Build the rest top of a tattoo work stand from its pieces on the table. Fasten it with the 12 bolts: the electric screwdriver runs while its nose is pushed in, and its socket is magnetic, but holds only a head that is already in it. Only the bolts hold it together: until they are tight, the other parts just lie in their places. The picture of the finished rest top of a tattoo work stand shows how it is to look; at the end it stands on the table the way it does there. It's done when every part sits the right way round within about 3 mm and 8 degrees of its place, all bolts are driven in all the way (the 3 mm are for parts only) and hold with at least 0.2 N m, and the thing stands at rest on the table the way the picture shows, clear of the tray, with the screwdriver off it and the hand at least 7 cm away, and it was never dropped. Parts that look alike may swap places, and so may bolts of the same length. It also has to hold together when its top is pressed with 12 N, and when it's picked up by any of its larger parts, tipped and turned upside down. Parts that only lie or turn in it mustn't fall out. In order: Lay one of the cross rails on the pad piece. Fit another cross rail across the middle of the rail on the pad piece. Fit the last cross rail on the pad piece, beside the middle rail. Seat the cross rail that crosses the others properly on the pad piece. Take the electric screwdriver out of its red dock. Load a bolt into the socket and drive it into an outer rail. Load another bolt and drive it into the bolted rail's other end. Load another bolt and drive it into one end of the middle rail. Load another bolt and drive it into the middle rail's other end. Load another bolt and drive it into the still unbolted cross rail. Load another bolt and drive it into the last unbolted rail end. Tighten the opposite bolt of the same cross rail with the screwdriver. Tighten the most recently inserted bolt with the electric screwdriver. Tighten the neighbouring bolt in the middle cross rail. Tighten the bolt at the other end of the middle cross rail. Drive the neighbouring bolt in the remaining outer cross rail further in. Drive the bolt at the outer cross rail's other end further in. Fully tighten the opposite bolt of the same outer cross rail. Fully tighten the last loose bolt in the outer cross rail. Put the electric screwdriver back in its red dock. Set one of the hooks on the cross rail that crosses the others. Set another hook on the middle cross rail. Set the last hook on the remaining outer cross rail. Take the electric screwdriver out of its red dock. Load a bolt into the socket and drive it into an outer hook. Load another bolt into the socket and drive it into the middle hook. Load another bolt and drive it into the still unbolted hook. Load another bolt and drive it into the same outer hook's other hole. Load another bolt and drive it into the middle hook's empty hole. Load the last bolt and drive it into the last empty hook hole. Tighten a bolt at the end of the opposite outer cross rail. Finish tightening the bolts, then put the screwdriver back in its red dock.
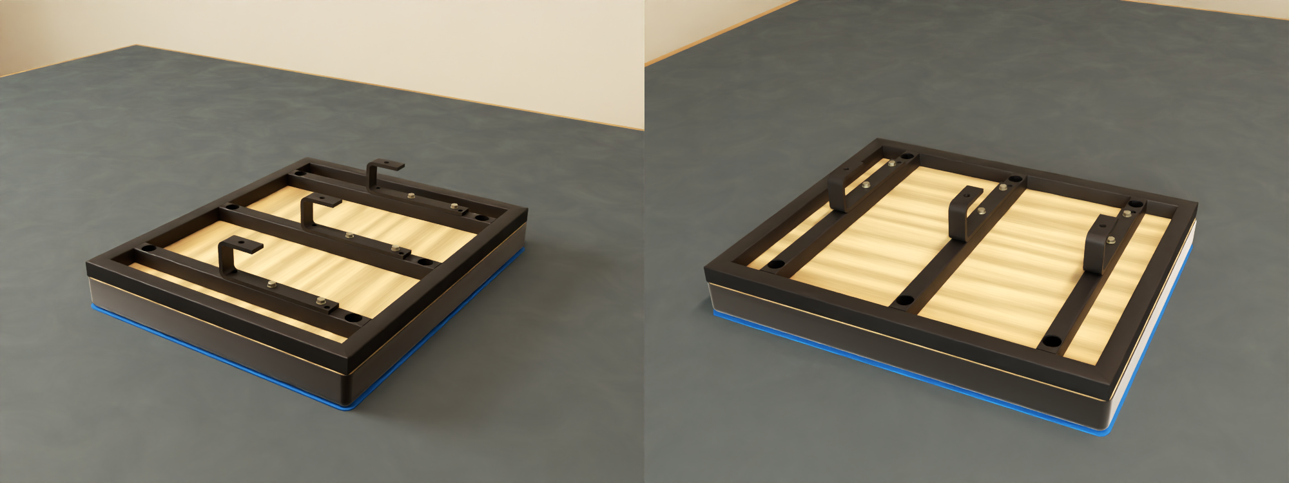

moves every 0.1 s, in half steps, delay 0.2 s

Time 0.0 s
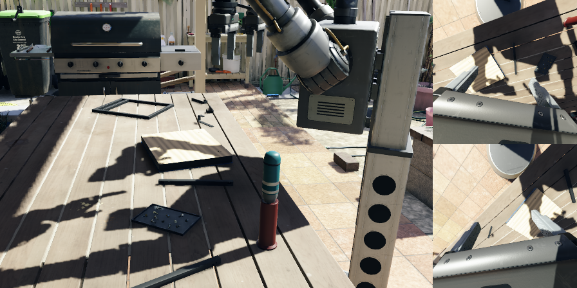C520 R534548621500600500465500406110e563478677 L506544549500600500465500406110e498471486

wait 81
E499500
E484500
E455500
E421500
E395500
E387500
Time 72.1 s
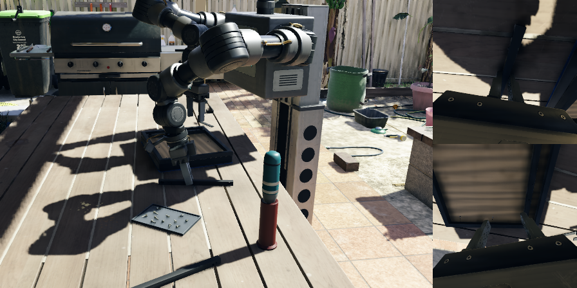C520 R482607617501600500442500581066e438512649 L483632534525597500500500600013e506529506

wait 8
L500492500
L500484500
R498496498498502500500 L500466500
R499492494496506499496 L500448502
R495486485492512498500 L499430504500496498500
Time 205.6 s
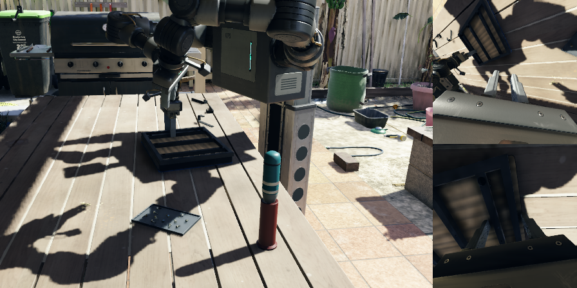C520 R457626627500600500464500593068e410531653 L468569528486585550461542418025e542509492

hold
R499500502500500500460 L500500500
R499500502500500500460
R500500500500500500460
R500500500500500500460
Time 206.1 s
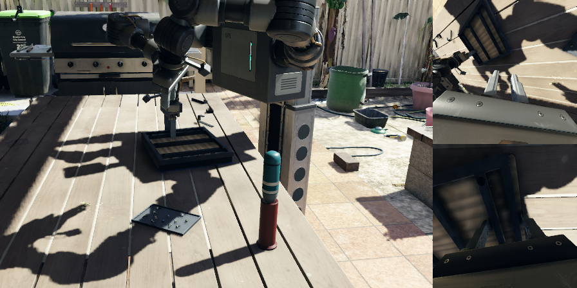C520 R457627627500600500464500593068e410531653 L468569528486585550461542418025e542510492

R500498500500500500490
R500498500500500500490
R500498500500500500490
hold
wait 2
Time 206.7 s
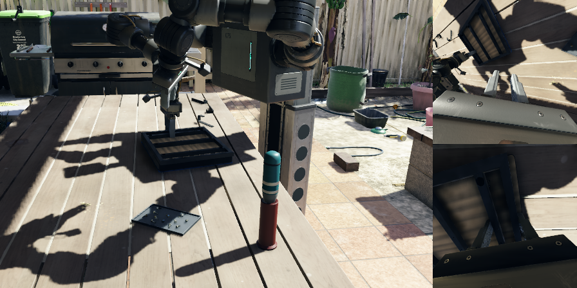C520 R457627627500600500464500593053e410531653 L468569528486585550461542418025e542510492

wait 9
R503496499
R503494499
R503492499
hold
hold
hold
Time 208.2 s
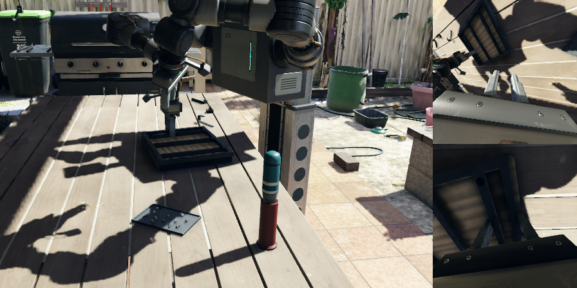C520 R457626627499600501464499593053e410531652 L468569528486585550461542418025e542510492

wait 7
R500496500
R499496502
R500496504
hold
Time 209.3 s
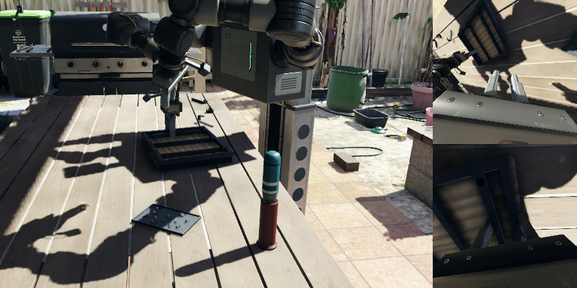C520 R457626627499600501464499593053e410531652 L468569528486585550461542418025e542509492

R500496504
hold
hold
hold
